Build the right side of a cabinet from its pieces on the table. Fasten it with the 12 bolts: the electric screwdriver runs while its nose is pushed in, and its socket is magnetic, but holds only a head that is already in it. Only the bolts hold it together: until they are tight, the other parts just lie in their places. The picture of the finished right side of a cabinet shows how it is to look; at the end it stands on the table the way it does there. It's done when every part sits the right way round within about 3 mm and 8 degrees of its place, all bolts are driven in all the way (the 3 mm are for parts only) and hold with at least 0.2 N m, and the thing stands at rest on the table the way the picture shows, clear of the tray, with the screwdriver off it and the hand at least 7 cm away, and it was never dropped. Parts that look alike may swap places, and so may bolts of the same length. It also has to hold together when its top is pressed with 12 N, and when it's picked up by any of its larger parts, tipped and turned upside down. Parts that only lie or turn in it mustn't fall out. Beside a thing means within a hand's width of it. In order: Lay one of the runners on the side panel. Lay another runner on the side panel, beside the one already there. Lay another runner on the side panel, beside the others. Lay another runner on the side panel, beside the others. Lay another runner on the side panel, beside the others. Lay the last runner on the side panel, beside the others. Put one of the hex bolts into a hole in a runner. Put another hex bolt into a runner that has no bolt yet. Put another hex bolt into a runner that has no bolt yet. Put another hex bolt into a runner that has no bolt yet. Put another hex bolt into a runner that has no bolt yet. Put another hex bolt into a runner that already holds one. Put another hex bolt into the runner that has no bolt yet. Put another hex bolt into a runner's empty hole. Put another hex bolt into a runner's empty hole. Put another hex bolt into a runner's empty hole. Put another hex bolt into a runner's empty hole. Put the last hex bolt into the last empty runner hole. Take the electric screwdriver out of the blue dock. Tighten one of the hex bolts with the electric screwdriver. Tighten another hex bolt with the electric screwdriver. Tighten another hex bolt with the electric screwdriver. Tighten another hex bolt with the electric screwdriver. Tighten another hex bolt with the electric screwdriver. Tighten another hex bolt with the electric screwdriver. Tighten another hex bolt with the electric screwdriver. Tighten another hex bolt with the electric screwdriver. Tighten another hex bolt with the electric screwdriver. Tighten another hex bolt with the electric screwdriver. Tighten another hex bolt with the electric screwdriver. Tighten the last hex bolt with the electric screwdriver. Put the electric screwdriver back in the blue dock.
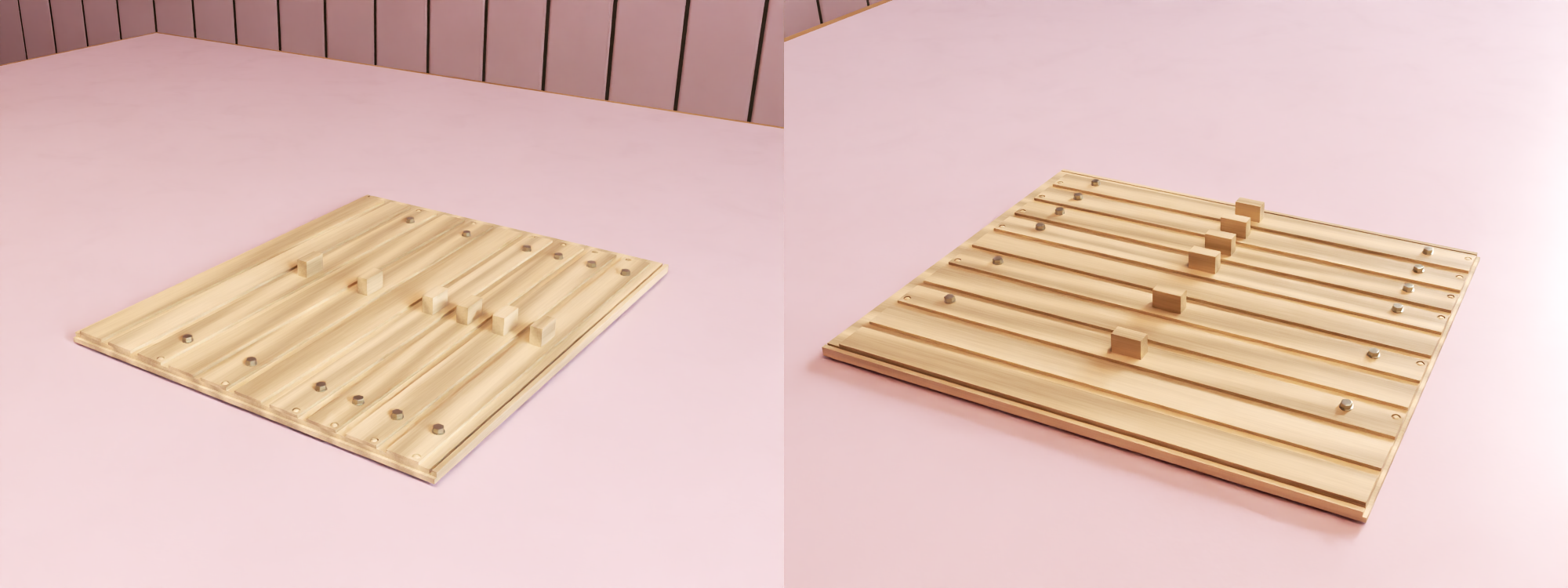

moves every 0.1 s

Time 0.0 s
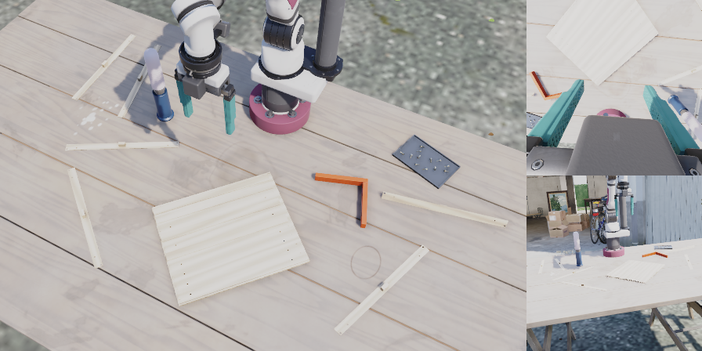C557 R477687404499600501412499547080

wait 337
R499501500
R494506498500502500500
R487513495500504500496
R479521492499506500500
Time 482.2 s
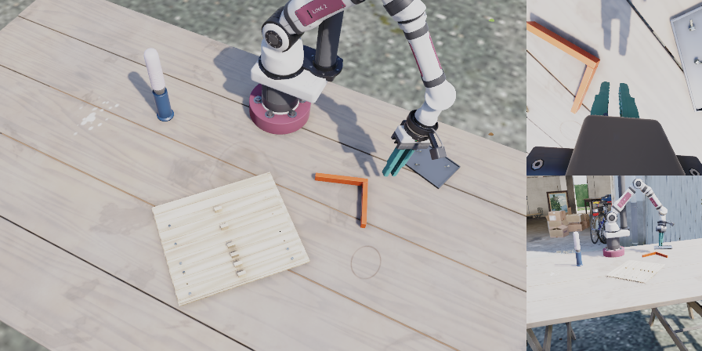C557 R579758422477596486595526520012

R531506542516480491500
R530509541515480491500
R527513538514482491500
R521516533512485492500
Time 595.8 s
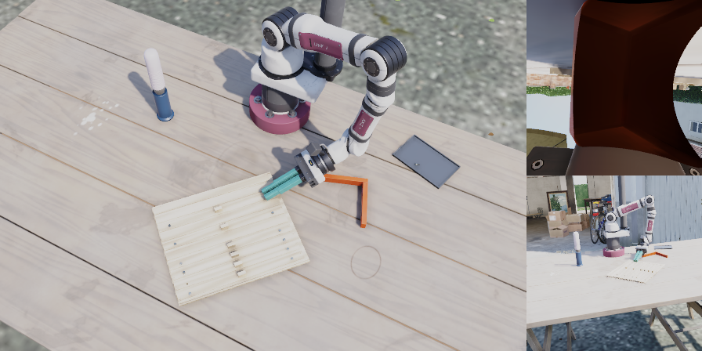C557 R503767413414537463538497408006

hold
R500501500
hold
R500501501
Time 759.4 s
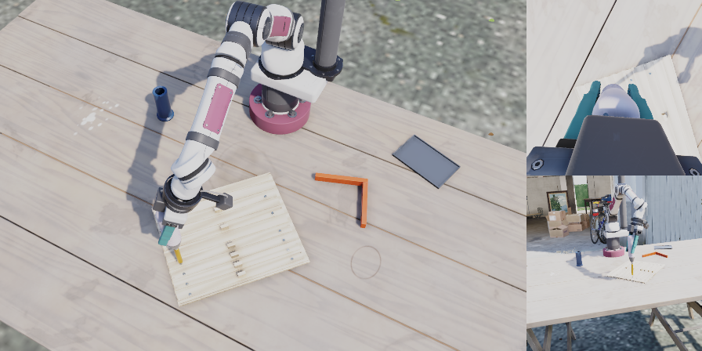C557 R452731368467594503509500600036

R500504500
R500503500
R501502500
R501501500
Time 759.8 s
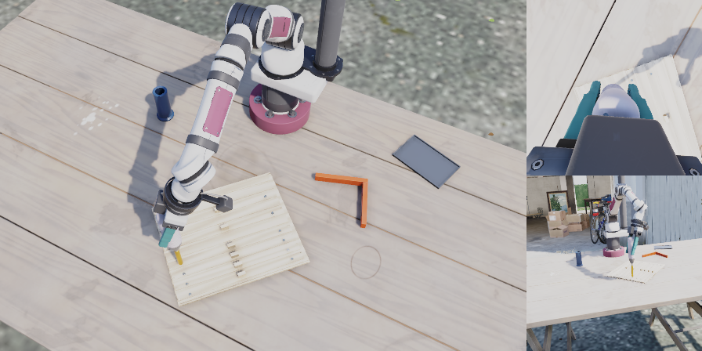C557 R452734368467594503509500600036

R501501500
hold
R501502500
R500503500
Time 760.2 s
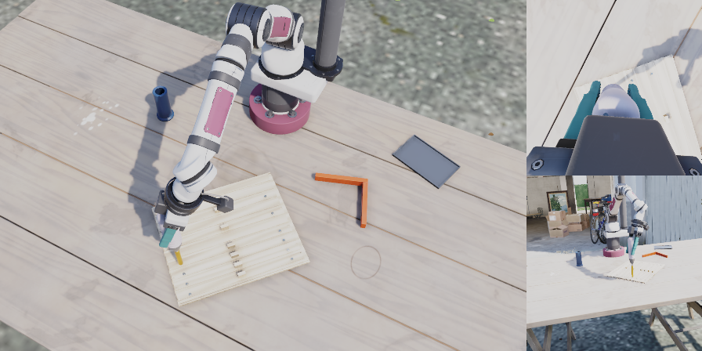C557 R453734368467594502509500600036

R500504501
R500505501
R500505500
R500504500
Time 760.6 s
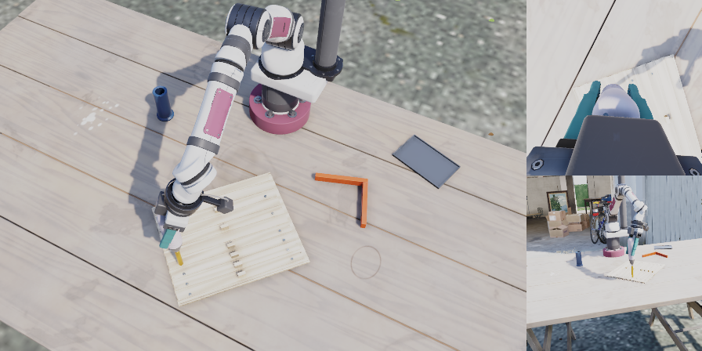C557 R452735368467594502509501600036

hold
R500503500
hold
R499504501
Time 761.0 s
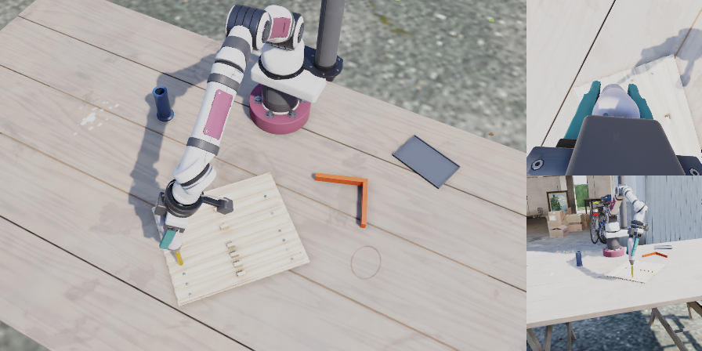C557 R452735368467594503509500600036

hold
hold
R500503500
hold
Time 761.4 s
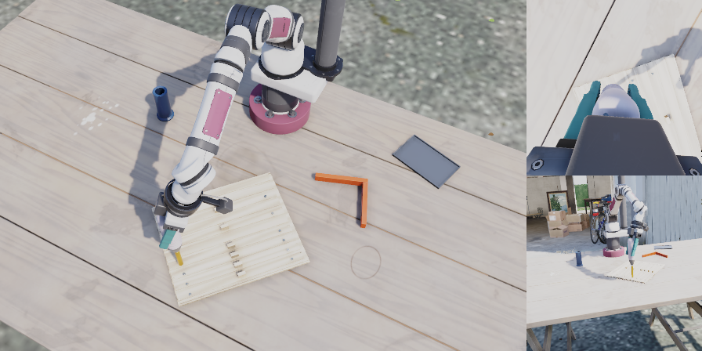C557 R452735368467595502509501600036

R500504501
hold
hold
hold
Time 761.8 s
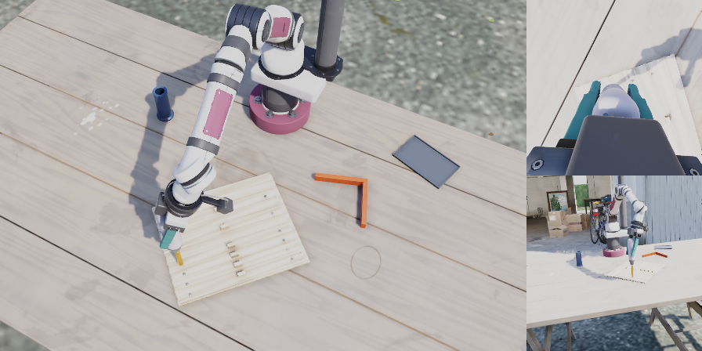C557 R452736368467594502509501600036

hold
hold
hold
R500504500
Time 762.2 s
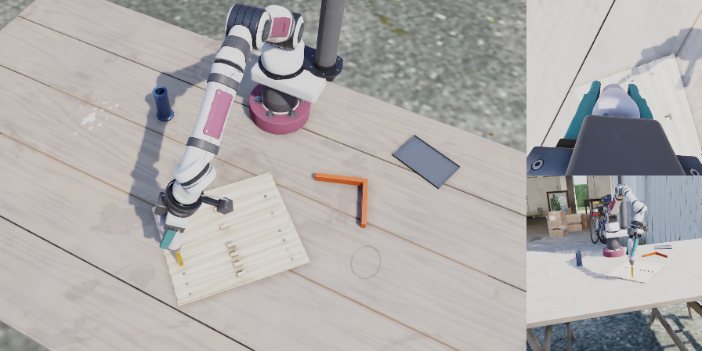C557 R452736368467594502509501600036

hold
hold
hold
hold
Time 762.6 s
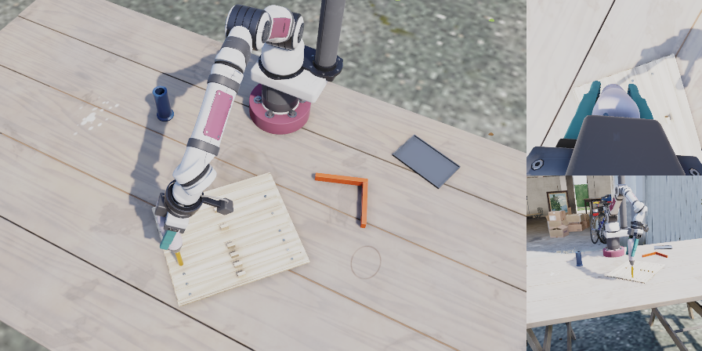C557 R452736368467594502509501600036

hold
hold
R500504500
hold
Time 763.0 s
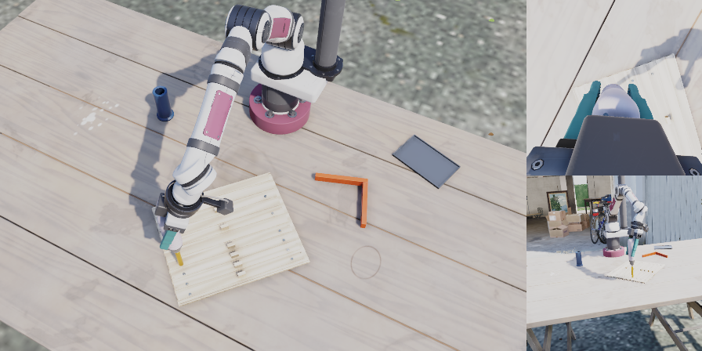C557 R452736368467594502509500600036

hold
hold
hold
R500503501
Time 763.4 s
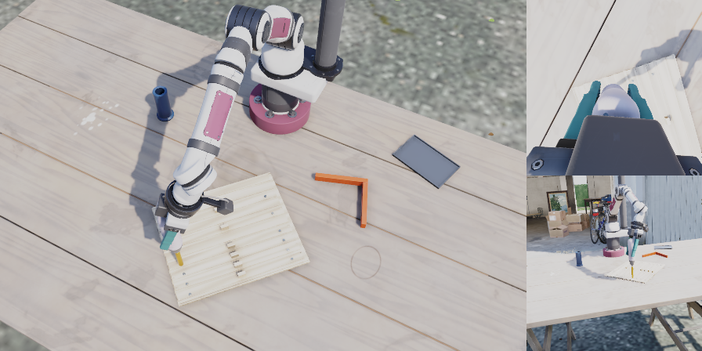C557 R452736368467594502508500600036

hold
hold
hold
hold
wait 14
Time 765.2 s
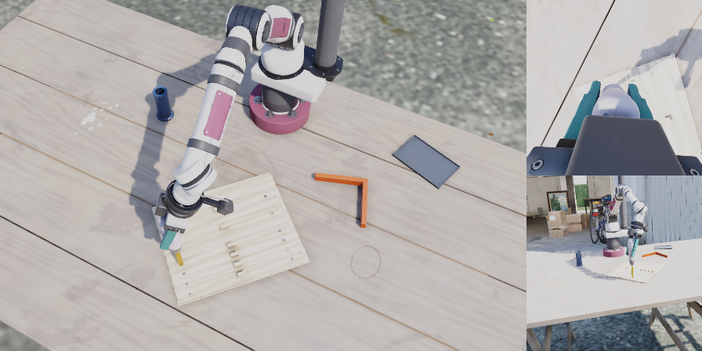C557 R452736368467594502509501600036

hold
hold
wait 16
R504500501500500502500
R509497501500500506500
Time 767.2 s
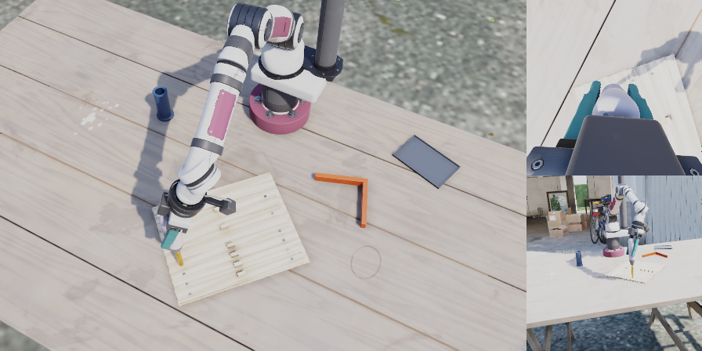C557 R454736368464593502508501600036

R513497500501500508500
R513499500501500508500
R514500499501500508500
R515500499501500509500
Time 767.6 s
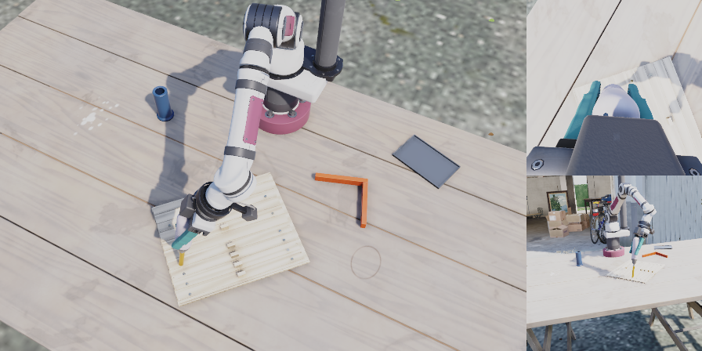C557 R459735368448586503508501600036

R516500499501500509500
R515501499500500509500
R514502499501501509500
R513502499501501509500
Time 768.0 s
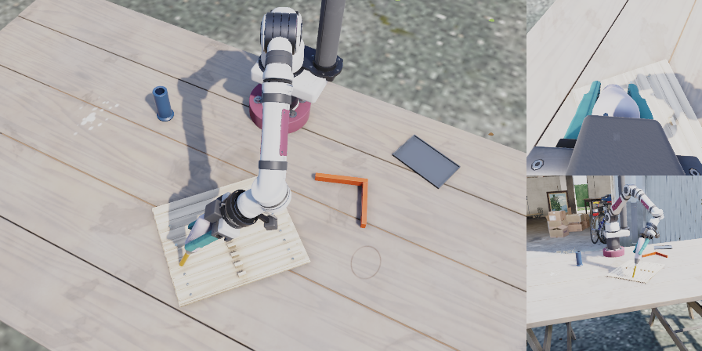C557 R466736367434575504508502600036

R512503499501500507500
R509503499501500506500
R506500500501500503500
R502496501501499499500
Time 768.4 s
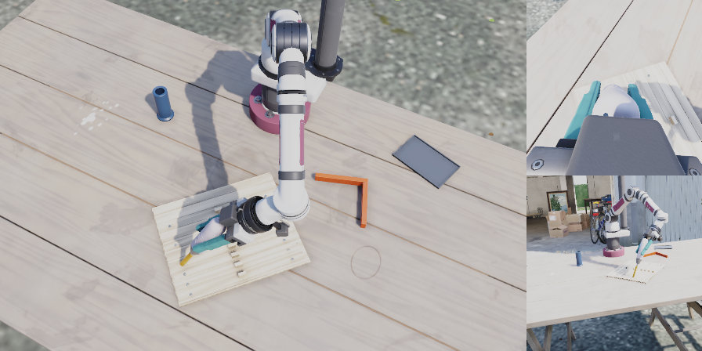C557 R469737367428569505508501600036

R495491503500499495500
R488487507500500491500
R479486514499501485500
R469486522499501481500
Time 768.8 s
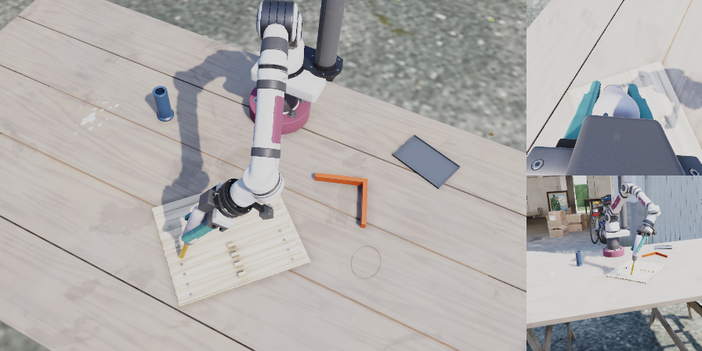C557 R462732372442581504508501600036

R464487525499500480500
R465490524499500481500
R474495517499501486500
R485499508499501492500
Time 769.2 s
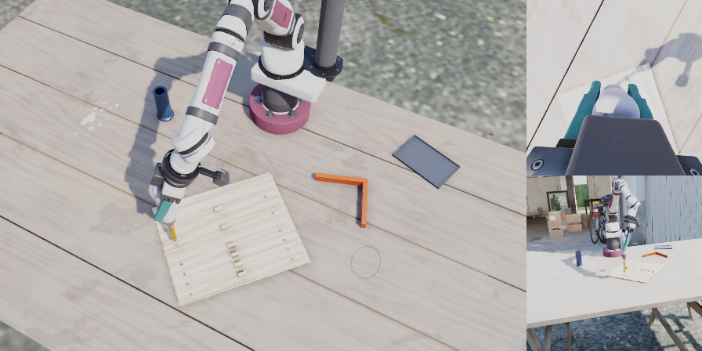C557 R449729381465594503509500600036

R493500503500500496500
hold
hold
hold
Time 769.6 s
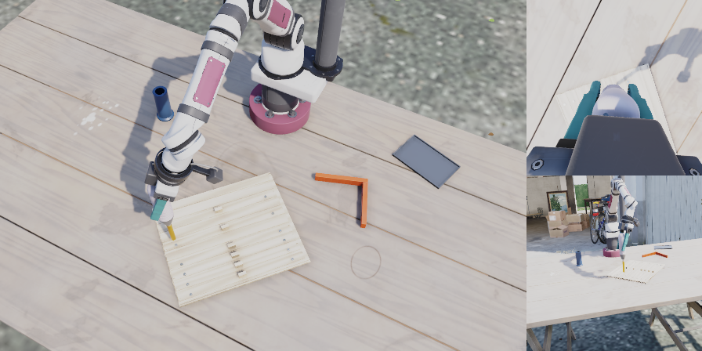C557 R447729381467594503508500600036

hold
hold
hold
hold
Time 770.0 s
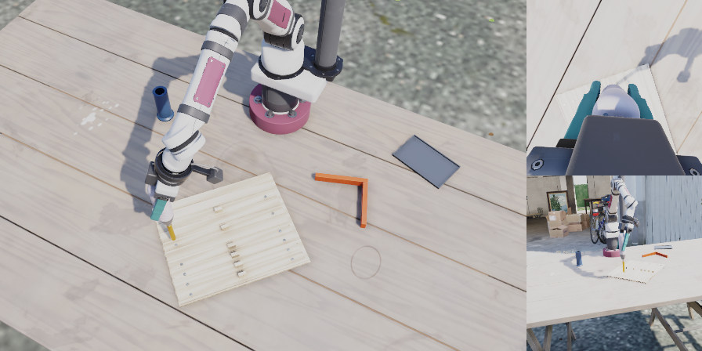C557 R447729381467594503509500600036

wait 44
R501502498
R502506496
R502507496
R502505498
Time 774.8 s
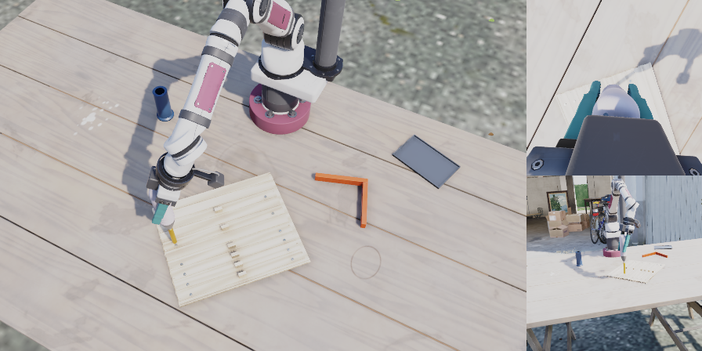C557 R448732380467594503509500600036

R501504500
R500503500
R500502500
R500502500
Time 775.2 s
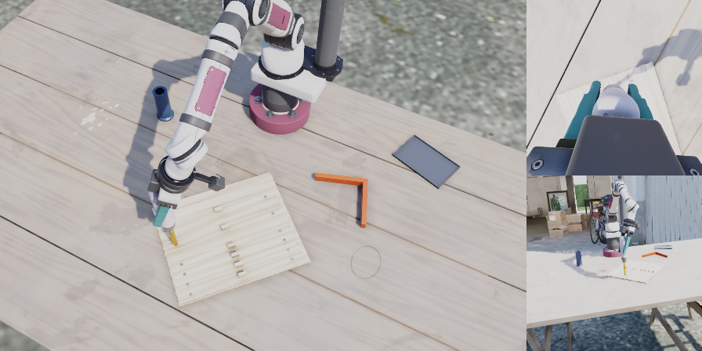C557 R448733380467594503509500600036

R500502500
hold
R500502501
R500503501
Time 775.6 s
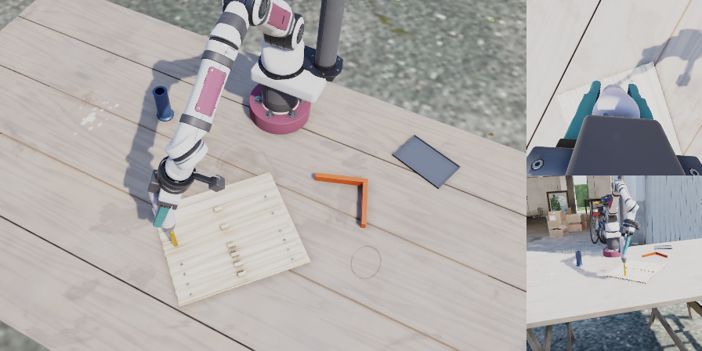C557 R448734380467594502508500600036

R500503501
R500504501
R500504501
R499505501
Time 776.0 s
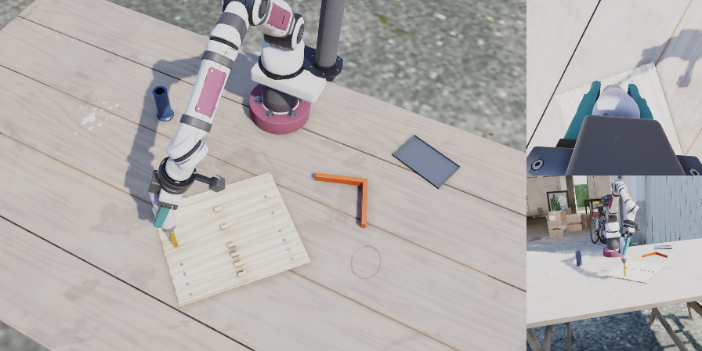C557 R448735380467594502508501600036

hold
hold
R500503501
hold
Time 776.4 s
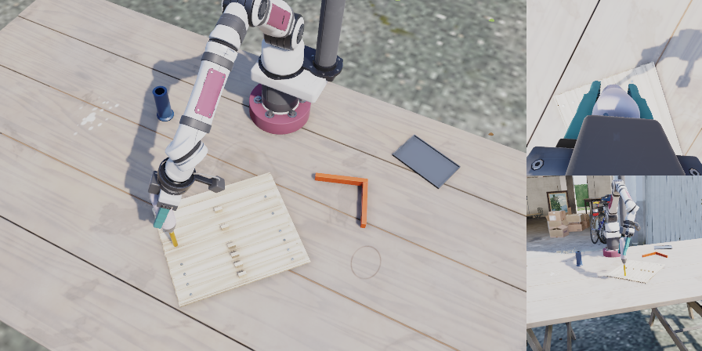C557 R448735380467594502508500600036

R500503500
R500504500
hold
hold
